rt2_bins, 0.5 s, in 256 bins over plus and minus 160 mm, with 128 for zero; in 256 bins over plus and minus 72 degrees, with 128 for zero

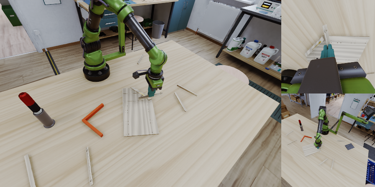R 396 138 86, 0 0 -100, 95 -31 0, 3. Camera 703 -203 584, -50 44 -74, 59 80 8

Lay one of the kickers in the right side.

0 138 65 105 128 128 109 254
